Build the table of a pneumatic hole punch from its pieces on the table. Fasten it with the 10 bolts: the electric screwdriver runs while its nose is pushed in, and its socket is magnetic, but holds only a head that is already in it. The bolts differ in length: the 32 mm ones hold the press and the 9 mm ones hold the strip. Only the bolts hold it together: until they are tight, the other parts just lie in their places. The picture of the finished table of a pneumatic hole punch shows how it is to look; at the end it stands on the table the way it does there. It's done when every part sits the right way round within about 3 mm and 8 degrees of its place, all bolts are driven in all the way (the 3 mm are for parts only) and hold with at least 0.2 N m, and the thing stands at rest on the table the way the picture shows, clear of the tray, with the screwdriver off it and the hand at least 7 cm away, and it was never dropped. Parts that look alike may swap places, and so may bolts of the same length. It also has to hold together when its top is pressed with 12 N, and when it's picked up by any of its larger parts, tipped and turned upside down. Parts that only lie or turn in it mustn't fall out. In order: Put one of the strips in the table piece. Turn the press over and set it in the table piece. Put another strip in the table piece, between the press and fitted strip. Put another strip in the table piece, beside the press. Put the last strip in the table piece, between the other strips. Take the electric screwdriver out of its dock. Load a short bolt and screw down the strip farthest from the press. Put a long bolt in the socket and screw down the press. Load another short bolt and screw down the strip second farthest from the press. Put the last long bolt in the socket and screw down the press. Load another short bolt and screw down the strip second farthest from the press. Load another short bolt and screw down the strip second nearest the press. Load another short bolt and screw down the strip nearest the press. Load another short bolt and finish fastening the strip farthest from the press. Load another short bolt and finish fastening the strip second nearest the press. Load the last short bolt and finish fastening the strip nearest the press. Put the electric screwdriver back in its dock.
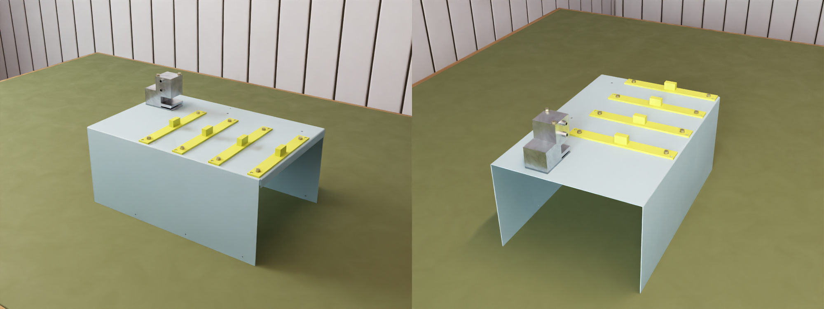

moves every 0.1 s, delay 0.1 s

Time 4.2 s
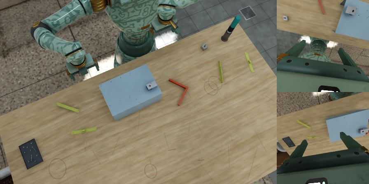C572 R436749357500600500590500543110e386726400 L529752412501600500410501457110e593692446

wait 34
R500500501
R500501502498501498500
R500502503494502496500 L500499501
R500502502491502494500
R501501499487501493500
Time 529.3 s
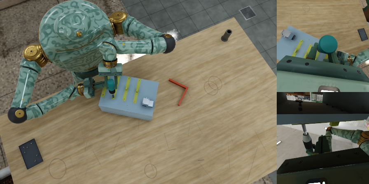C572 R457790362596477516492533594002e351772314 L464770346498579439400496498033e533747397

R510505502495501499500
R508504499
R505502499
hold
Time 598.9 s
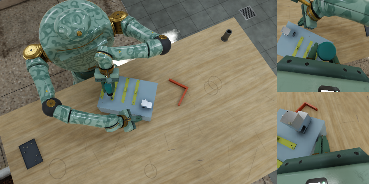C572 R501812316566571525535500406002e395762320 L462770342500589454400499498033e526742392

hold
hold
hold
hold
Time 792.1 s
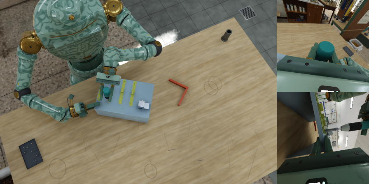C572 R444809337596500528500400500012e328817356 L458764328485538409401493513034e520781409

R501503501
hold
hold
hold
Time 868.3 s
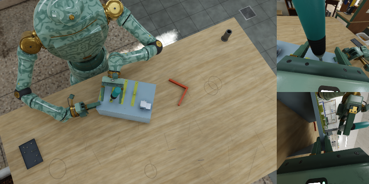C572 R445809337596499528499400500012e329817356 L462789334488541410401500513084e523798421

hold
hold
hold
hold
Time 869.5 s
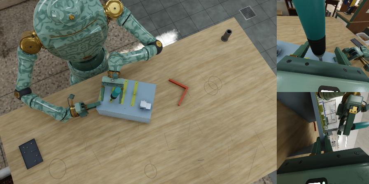C572 R445809337596499528499400500012e329817356 L462789334488541410401500513084e523798421

hold
hold
hold
hold
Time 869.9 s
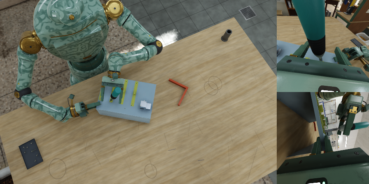C572 R445809337596499528499400500012e329817356 L462789334488541410401500513084e523798421

hold
hold
hold
hold
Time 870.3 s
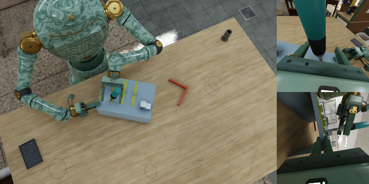C572 R445809337596499528499400500012e329817356 L462789334488541410401500513084e523798421

hold
hold
hold
hold
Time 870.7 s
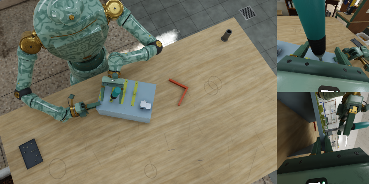C572 R445809337596499528499400500012e329817356 L462789334488541410401500513084e523798421

hold
hold
hold
hold
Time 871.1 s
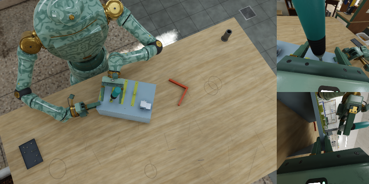C572 R445809337596499528499400500012e329817356 L462789334488541410401500513084e523798421

hold
hold
hold
hold
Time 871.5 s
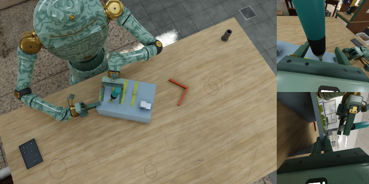C572 R445809337596499528499400500012e329817356 L462789334488541410401500513084e523798421

hold
hold
hold
L501497499
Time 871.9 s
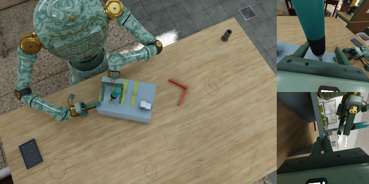C572 R445809337596499528499400500012e329817356 L462789334488541410401500513084e523798421

L503494499500500501500
L504490498501500503500
L505486498501500504500
L507482498501500506500
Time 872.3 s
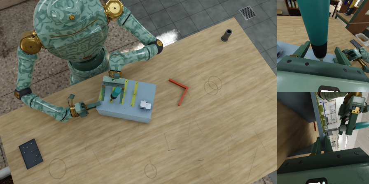C572 R445809337596499528499400500012e329817356 L463786333487541410401497513084e523796421

L509480498501500507500
L509479497501500507500
L508477496500500506500
L507476495501500507500
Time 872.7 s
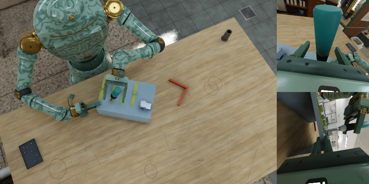C572 R445809337596499528499400500012e329817356 L467777332483541410402487513084e525791421

L506477495501500508500
L504480495501500508500
L503483495501499506500
L502488496501499504500
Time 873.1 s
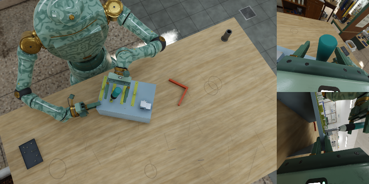C572 R445809337596499528499400500012e329817356 L470768330478540411404476512084e526786419

L501493498501500503500
hold
hold
hold
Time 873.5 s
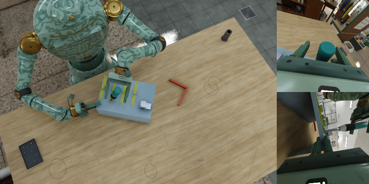C572 R445809337596499528499400500012e329817356 L470765329477540411405472512084e526784418

hold
hold
hold
hold
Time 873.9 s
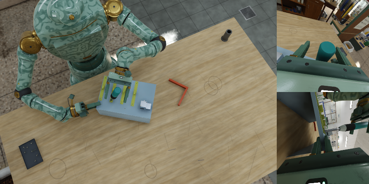C572 R445809337596499528499400500012e329817356 L470766329477540411405472512084e526784418

hold
hold
hold
hold
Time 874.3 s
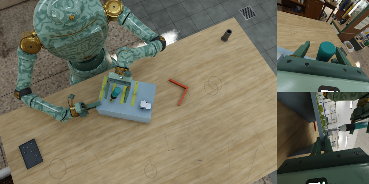C572 R445809337596499528499400500012e329817356 L470766329477540411405472512084e526784418

hold
hold
hold
hold
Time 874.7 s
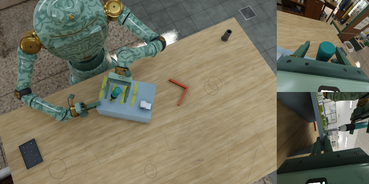C572 R445809337596499529499400500012e329817356 L470766329477540411405472512084e526784418

hold
L500500500500500500492
L499500499499500500500
L498500497499500500480
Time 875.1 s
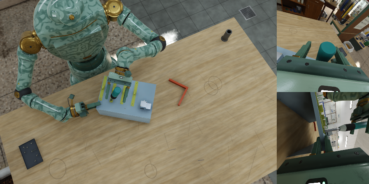C572 R445809337596499529499400500012e329817356 L470766329477540411405472512076e526784418

L498501495498500500500
L498501495498499499492
L499501496
L499500497499500500500
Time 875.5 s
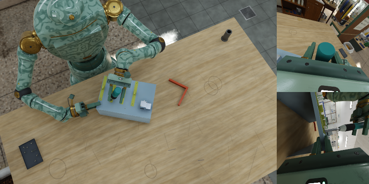C572 R445809337596499528499400500012e329817356 L469766327478538410404473512048e525786417

hold
L500500500
L500500500500500500492
hold
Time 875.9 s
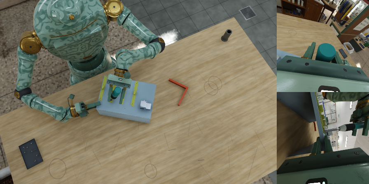C572 R445809337596499528499400500012e329817356 L469766327478537410404473512040e525786417

L500500500500500500460
hold
hold
hold
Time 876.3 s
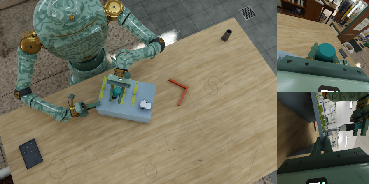C572 R445809337596499528499400500012e329817356 L469766327478537410405473512033e525786417

hold
hold
hold
L500499500
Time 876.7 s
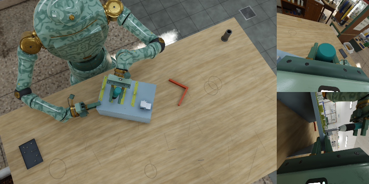C572 R445809337596499528499400500012e329817356 L469766327478537410405473512033e525786417

hold
hold
hold
hold
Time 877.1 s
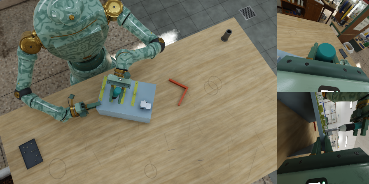C572 R445809337596499528499400500012e329817356 L469766326478537410405473512033e525786417

hold
hold
hold
hold
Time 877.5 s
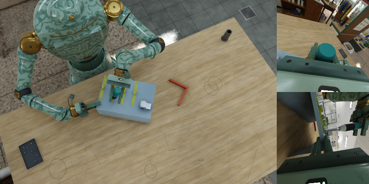C572 R445809337596499528499400500012e329817356 L469766326478537410405473512033e525786417

L500499501500500499500
hold
hold
hold
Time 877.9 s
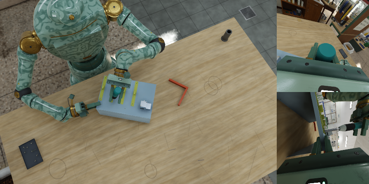C572 R445809337596499528499400500012e329817356 L469766327478537410404473512033e525786417

hold
L500499500
hold
hold
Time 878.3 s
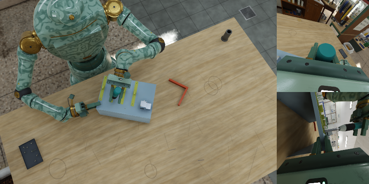C572 R445809337596499528499400500012e329817356 L469766327478537410404473512033e525786417

hold
hold
hold
hold
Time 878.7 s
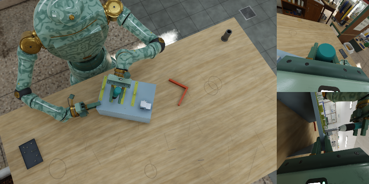C572 R445809337596499528499400500012e329817356 L469766327478537410404473512033e525786417

hold
hold
hold
L500500500
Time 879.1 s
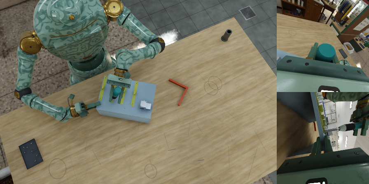C572 R445809337596499528499400500012e329817356 L469766327478537410404473512033e525786417

hold
hold
hold
hold
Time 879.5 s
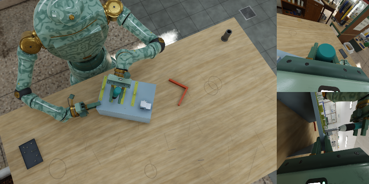C572 R445809337596499528499400500012e329817356 L469766326478537410404473512033e525786417

hold
hold
hold
hold
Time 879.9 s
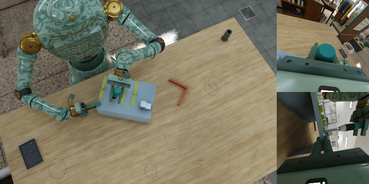C572 R445809337596499529499400500012e329817356 L469766326478537410404473512033e525786417

hold
hold
hold
hold
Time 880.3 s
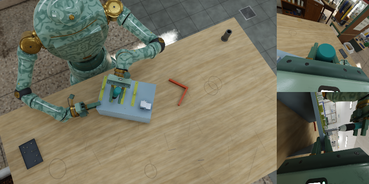C572 R445809337596499529499400500012e329817356 L469766326478537410404473512033e525786417

hold
hold
hold
hold
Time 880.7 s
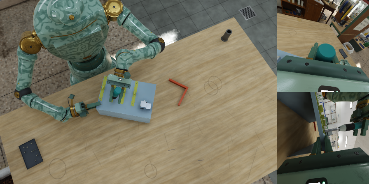C572 R445809337596499528499400500012e329817356 L469766326478537410404473512033e525786417

hold
hold
hold
hold
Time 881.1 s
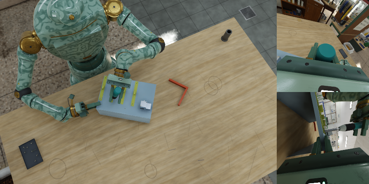C572 R445809337596499528499400500012e329817356 L469766326478537410404473512033e525786417

hold
hold
hold
hold
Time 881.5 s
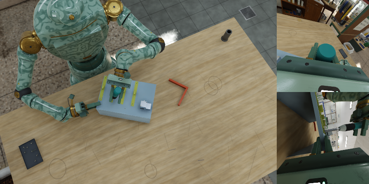C572 R445809337596499528499400500012e329817356 L469766326478537410404473512033e525786417

hold
hold
L498499501500500499500
L497499501
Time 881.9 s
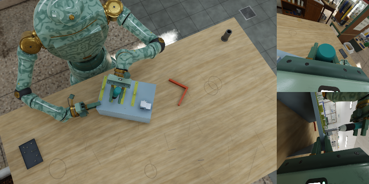C572 R445809337596499528499400500012e329817356 L469766327478537410404474512033e525786417

L497500501500500498500
L497500501
L498500501500500499500
hold
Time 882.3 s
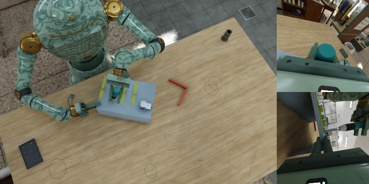C572 R445809337596499528499400500012e329817356 L468766327479537410404476512033e525786417

hold
hold
hold
hold
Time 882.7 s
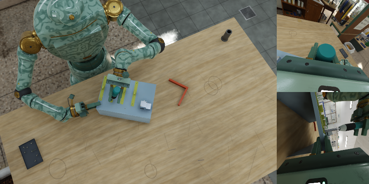C572 R445809337596499528499400500012e329817356 L468766327479537410404475513033e525786417

hold
hold
hold
hold
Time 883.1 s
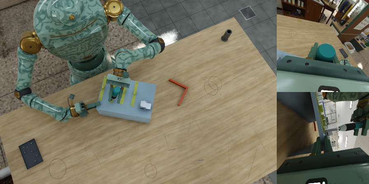C572 R445809337596499528499400500012e329817356 L468766327479537410404476513033e525786417

hold
hold
L498500500
L498499501500500499500
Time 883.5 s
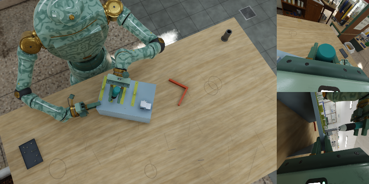C572 R445809337596499528499400500012e329817356 L468766327479537410404475513033e525786417

L497499501499500498500
L497498501499500498500
L496498501
L497498501500500498500
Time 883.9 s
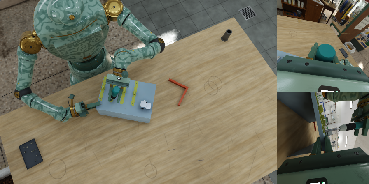C572 R445809337596499528499400500012e329817356 L468766327479537410404477513033e525786416

hold
hold
hold
hold
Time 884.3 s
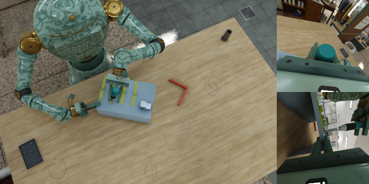C572 R445809337596499528499400500012e329817356 L468765327479538410403477513033e524785416

hold
hold
hold
hold
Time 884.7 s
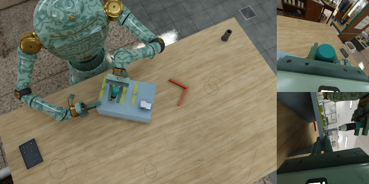C572 R445809337596499529499400500012e329817356 L468765327479538410403477513033e524785416

L498499501
hold
hold
hold
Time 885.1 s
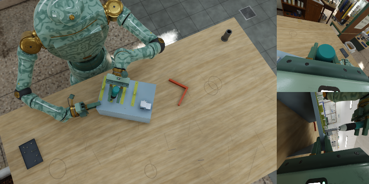C572 R445809337596499529499400500012e329817356 L468765327479538410403477513033e524785416

L497499501499500498500
L496499501
L495498501499500497500
L496498501499500497500
